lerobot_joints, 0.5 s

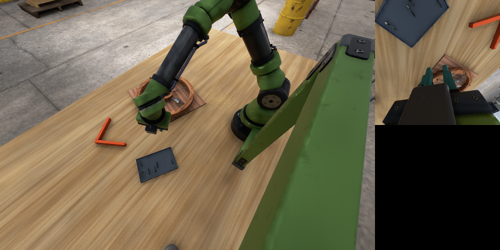R joints -9 38 62 109 -82 80 -44, 286 296 104, 30 -15 -94, 85 48 20, 27. Camera 23 444 534, 34 -44 -83, -79 -61 0
{"j1.pos": -8.9, "j2.pos": 37.6, "j3.pos": 62.0, "j4.pos": 108.8, "j5.pos": -81.7, "j6.pos": 80.5, "j7.pos": -43.7, "grip.pos": 29}

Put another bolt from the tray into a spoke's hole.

{"j1.pos": -33.7, "j2.pos": 39.8, "j3.pos": 51.0, "j4.pos": 106.1, "j5.pos": -91.4, "j6.pos": 97.6, "j7.pos": -50.0, "grip.pos": 26}
